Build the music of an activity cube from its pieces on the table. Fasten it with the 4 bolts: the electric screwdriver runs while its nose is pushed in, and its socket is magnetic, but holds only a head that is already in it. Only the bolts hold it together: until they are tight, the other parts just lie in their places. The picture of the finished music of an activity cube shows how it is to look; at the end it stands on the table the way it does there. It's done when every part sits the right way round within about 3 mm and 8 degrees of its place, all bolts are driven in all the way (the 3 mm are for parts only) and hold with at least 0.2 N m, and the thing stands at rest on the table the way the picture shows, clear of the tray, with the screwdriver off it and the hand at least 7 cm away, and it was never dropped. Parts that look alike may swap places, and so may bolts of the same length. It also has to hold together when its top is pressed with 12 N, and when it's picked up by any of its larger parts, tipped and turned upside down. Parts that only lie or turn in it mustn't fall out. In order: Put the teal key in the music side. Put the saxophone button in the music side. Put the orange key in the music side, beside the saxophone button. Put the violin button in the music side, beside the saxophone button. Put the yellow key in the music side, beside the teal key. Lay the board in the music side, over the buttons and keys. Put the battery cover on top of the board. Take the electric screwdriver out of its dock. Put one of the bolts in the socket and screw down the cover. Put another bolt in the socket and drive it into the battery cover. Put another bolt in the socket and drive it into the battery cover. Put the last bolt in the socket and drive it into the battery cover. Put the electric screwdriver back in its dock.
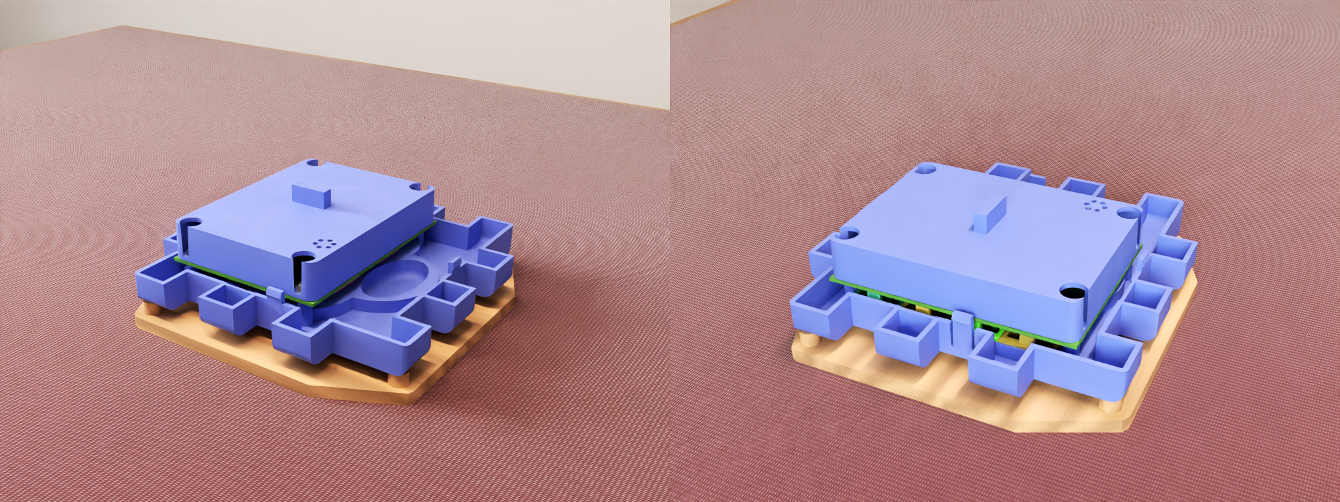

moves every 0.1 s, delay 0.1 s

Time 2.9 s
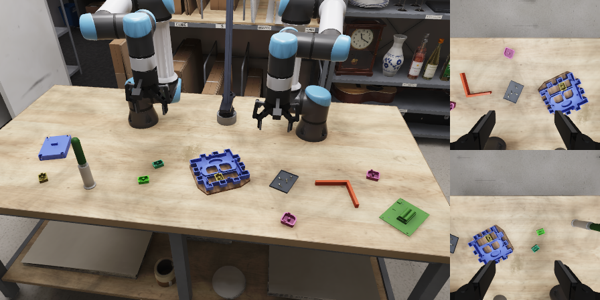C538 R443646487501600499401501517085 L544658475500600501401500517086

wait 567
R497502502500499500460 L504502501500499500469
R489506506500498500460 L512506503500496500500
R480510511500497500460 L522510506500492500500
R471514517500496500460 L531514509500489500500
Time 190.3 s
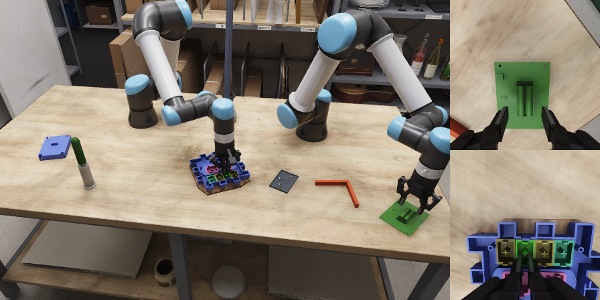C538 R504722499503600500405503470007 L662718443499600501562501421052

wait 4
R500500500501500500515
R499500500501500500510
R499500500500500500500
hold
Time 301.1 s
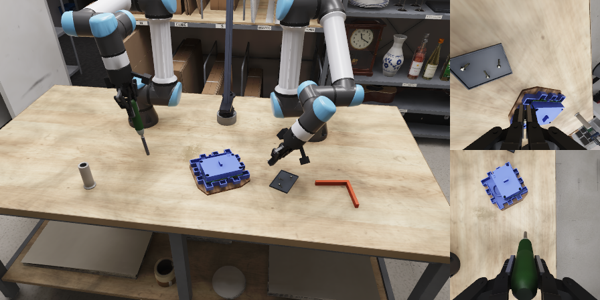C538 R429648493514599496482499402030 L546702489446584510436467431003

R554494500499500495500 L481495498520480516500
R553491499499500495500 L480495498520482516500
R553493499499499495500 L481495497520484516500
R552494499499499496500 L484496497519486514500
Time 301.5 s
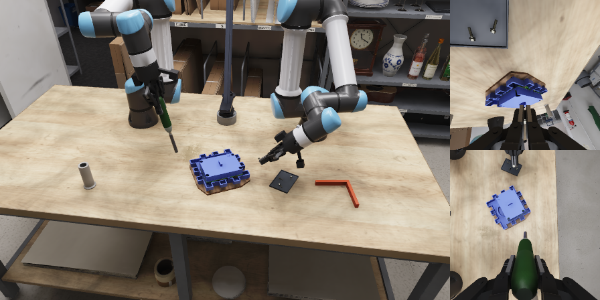C538 R453645493520598496482500402030 L538700488426566513466480408003

R553493499499500495500 L489497498515490511500
R553493500499500495500 L493498499510494507500
R554495501499500495500 L496498499505497503500
R555497501500500495500
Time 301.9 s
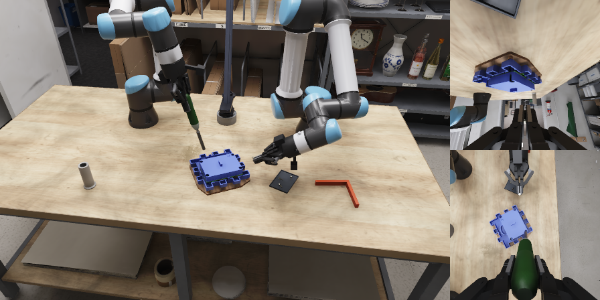C538 R475642492526596495483499401030 L533698488416552514482498402003

R552494499499500495500
R550493499499500496500
R545501499499500496500
R539511499500500496500
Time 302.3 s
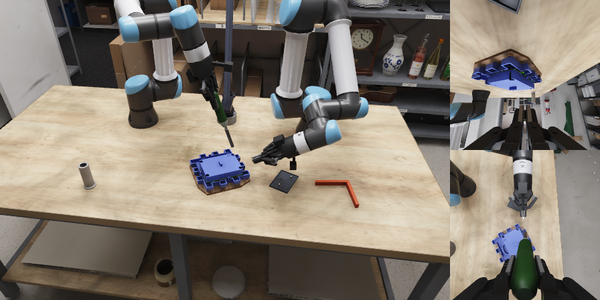C538 R499640492531595494483500402030 L532698487415551514483500401003

R526516498
R514515498
R504509498
R500502499
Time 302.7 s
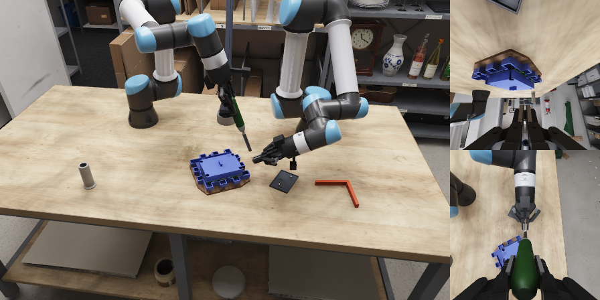C538 R511646491534594494483500401030 L532698488415551514483500401003

hold
hold
hold
hold
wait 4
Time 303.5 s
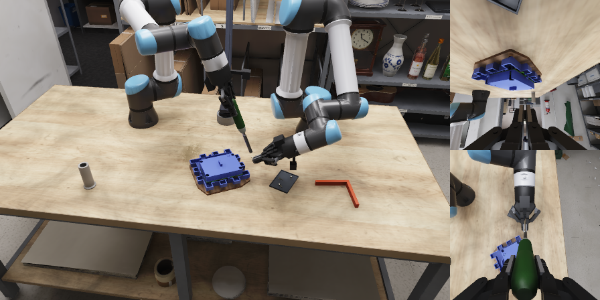C538 R511647491534594494483500401030 L532698487415551514483500401003

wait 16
R501500500 L501498500
R501502499 L501495499
R501503499 L501494498
R501502500 L500494499
R502502500 L499495500
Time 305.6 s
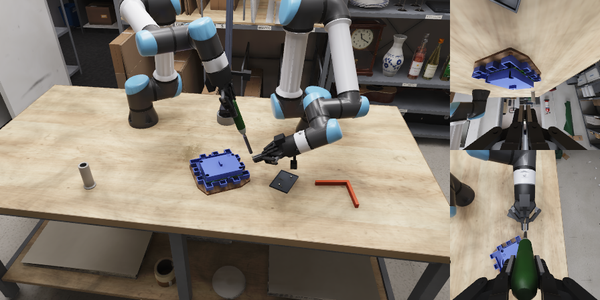C538 R511648491534594494483500402030 L532697487415551514483499401003

R502502500 L499495500
L499495500
R500499500500501500500 L498496500
R500500500502506499500 L498497500
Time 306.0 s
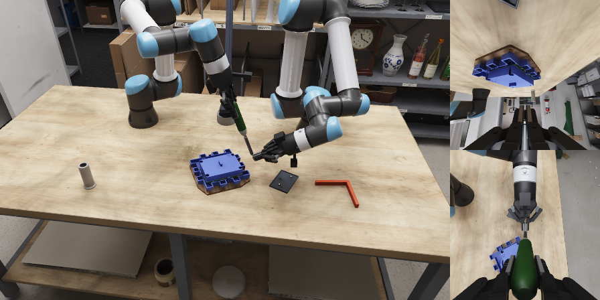C538 R512649491534594494483500401030 L532694487415551514483500401003

R500501500504511499500
R500501500506518498500
R501502500508524498500
R501502500510529498500
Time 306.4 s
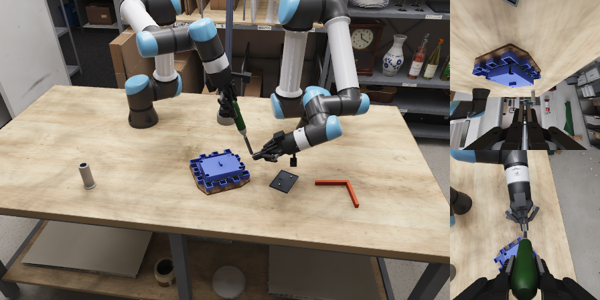C538 R512649491534594494467506406030 L532694487415551514483500401003

R501502501511532498500
R501501501511533498500
R501501500511532498500
R501502500510529498500
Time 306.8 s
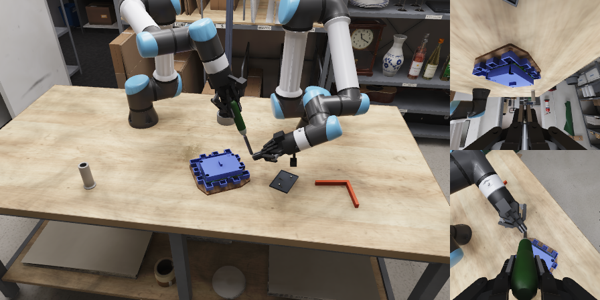C538 R512649491535594493430521432030 L532694487415551514483500401003

R501502500509525498500
R501501500506518499500
R501501500503509499500
R500501500500500500500
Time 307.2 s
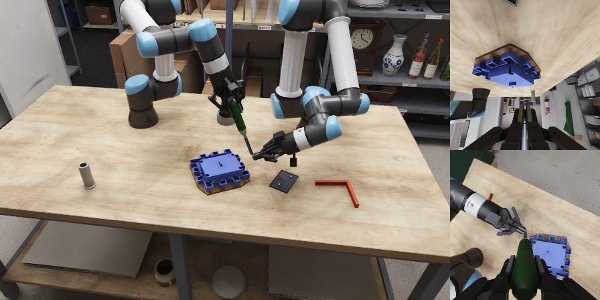C538 R512649491535594493412530464030 L532694487415551514483500401003

R500501500497493500500
R500501500496489500500
R501501499496489501500
hold
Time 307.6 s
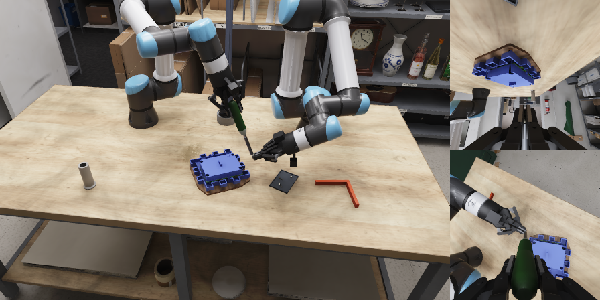C538 R512649491535593493414529458030 L532694487415551514483499401003

R500501500499498500500
hold
hold
hold
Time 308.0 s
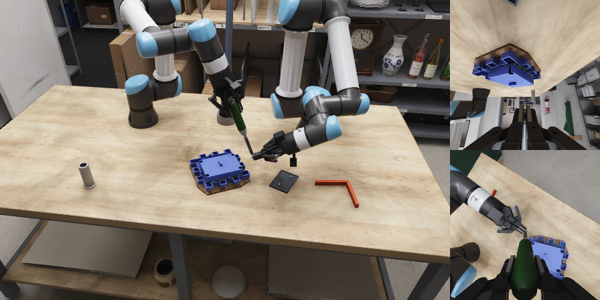C538 R512649491535593494417528452030 L532694487415551514483499401003

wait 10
L500500499
hold
L500499500
L500498500
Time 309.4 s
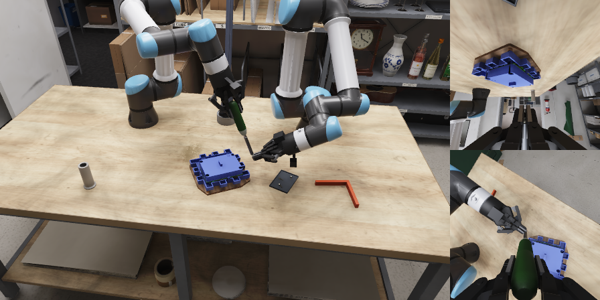C538 R512649491535593493417528452030 L532694487415551515483500401003

hold
R500501500499497501500 L499498500
R500501499497492501500
R500501499495485501500
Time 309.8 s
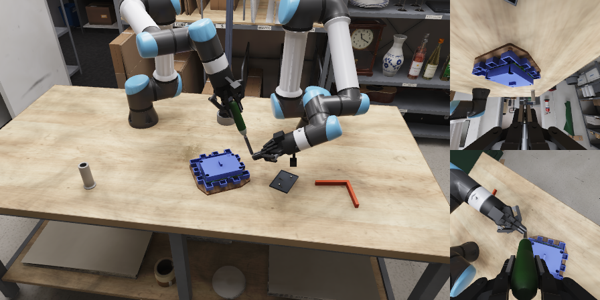C538 R512649491535593493418527449030 L532694487415551514483500401003

R500501499492479501500
R500502500490474502500
R500501500489470502500
R500501500488468502500
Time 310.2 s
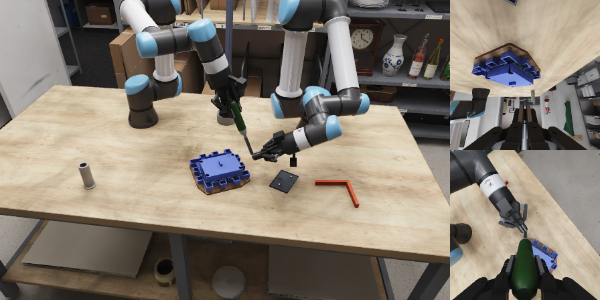C538 R512649491535593494440517422030 L532694487415551514483500401003

R500501500488467502500
R500501500489469502500
R500501499491473502500
R500499499493481502500
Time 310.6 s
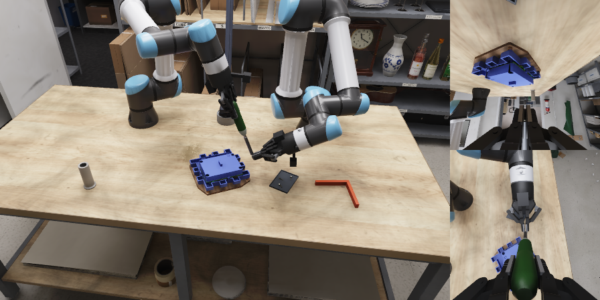C538 R512649491535594494482500402030 L531694487415551514483499401003

R500499500496490501500
R500499500501502500500
R500499500505515499500
R500499500509525499500
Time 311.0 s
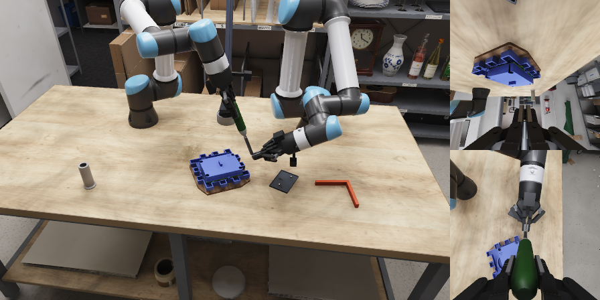C538 R512649491534594494489498401030 L531693487415551514483499401003

R500499501511530498500
R500500501511532498500
R500499501511532498500
R500499500511531498500
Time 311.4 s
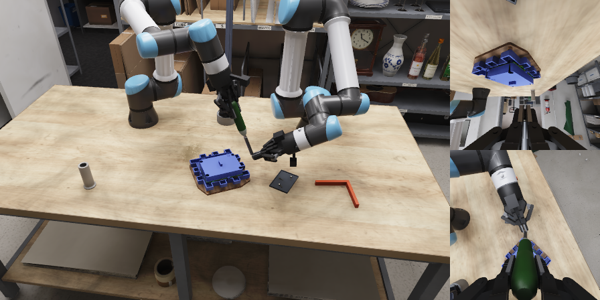C538 R512649491535594494447514416030 L532693487415551515483499401003

R500499500511530498500
R501499500509524499500
R501500500506517499500
hold
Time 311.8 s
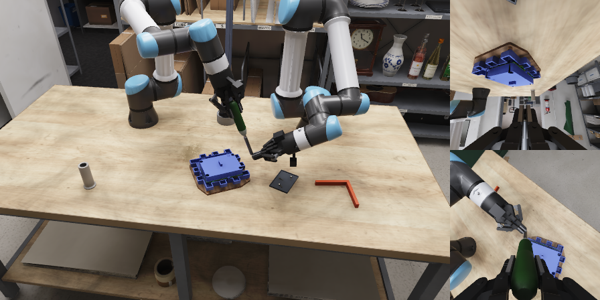C538 R512649491535594494420526446030 L532694487415551515483500401003

R500499500499497500500
R500499500497491500500
R500499500496489500500
R500499500497492500500
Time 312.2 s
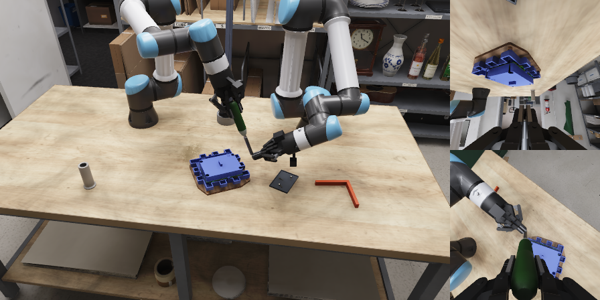C538 R512649491535593494422525443030 L532693487415551514483499401003

R500499500498496500500
hold
hold
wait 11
L500501500500500500514
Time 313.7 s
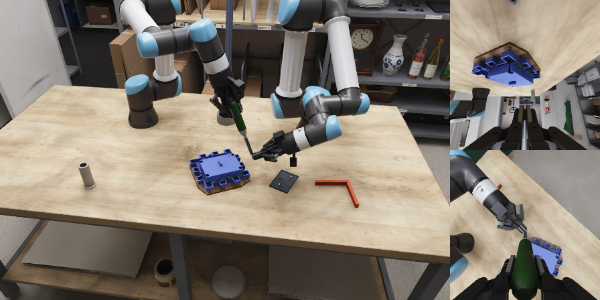C538 R512649491535594493425523438030 L532693487415551514483500401003

L500501500500500500505
hold
hold
hold
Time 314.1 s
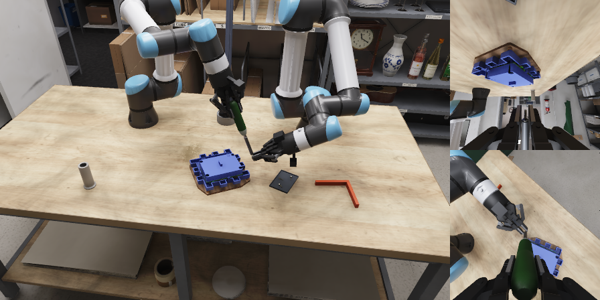C538 R512649491535593493425523438030 L532694487415551514483500401011

hold
L503498499
L509494499
L513491499
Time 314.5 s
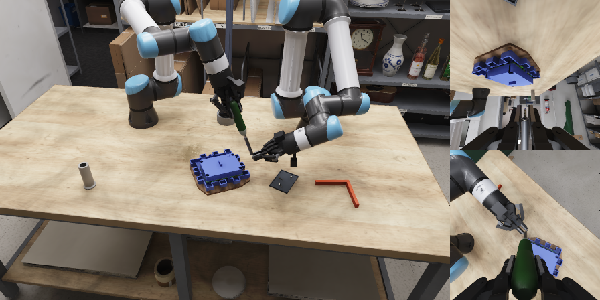C538 R512649491535593493425523438030 L533693487415551514483500401011

L513491499
L510494499
hold
hold
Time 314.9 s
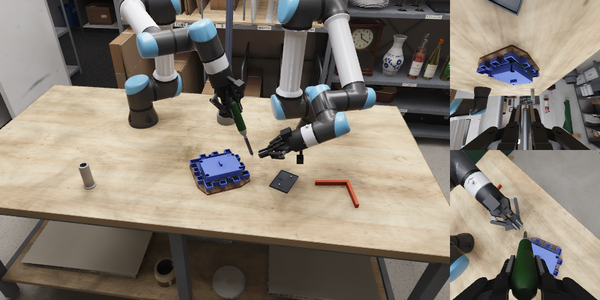C538 R512649491535593493425523438030 L537690486415551514483499401011

L500500500
hold
hold
hold
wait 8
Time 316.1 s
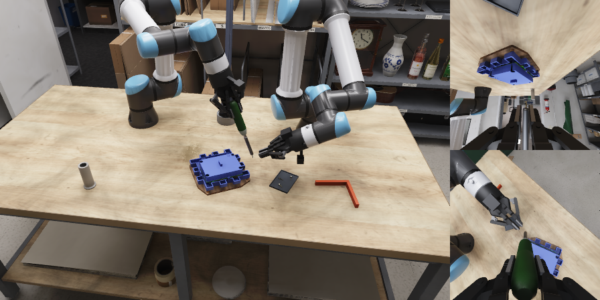C538 R512649491535593493425523438030 L537690486415551514483499401011

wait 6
R501501501501500501500 L501501500499500499500
R504504504501500505500 L505504502497501495500
R507509508502500510500 L510507504495503489500
R511514514503500516500 L514512506492505482500
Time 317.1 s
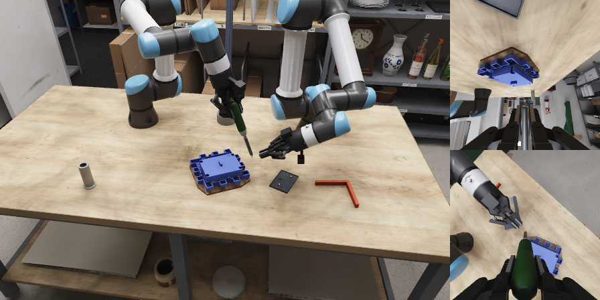C538 R513650492532595494425522438030 L538691486417554514482498402011

R511519516503500520500 L518518508490506477500
R510523513503500518500 L521520509489508473500
R507525508502500512500 L522520509489509471500
R504522504501500506500 L523519510490510470500
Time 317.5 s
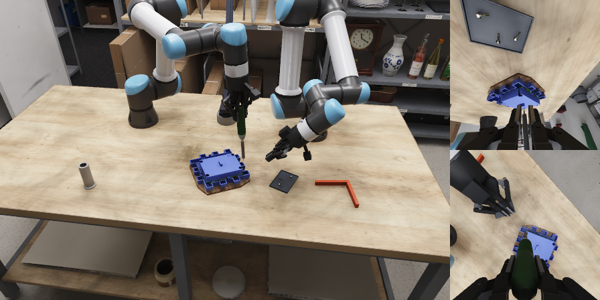C538 R517658497507600499421505439030 L546698490438578512471491405011

R501515502 L524519510491510470500
R500508501 L524523509492511470500
L522528508494510473500
L516534507496507479500
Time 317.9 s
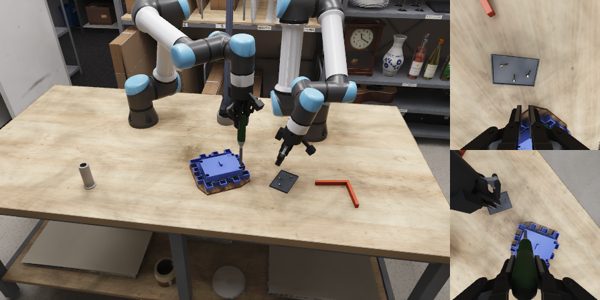C538 R518666498501600500421501439030 L556707493477597505453494412011

L509535505497505487500
L504530503498503493500
L502522501
L500511500
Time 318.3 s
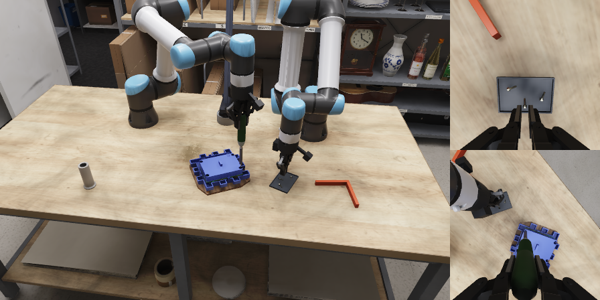C538 R518666498501600500421501439030 L561721495499600501445501417011

hold
hold
hold
hold
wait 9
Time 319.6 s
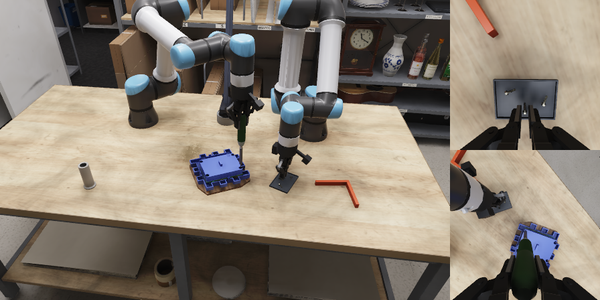C538 R518666498501600500421501439030 L561724495499600501445500417011

hold
hold
hold
hold
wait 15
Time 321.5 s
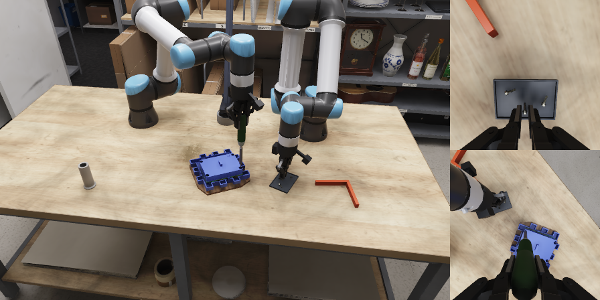C538 R518666498501600500421501439030 L561724495499600501445500417011

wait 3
R500500501
R499502502
R499503502
R500504501
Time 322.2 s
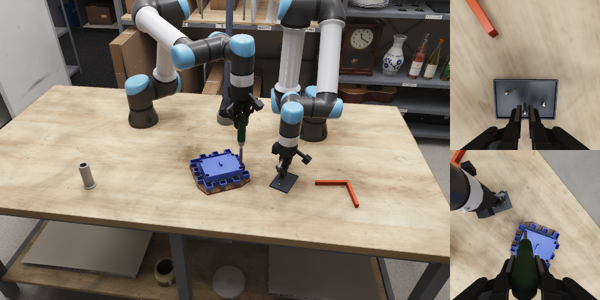C538 R518666499501600500421501439030 L561724495499600501445500417011

R501504500
R500504499
R500504499
R500505500
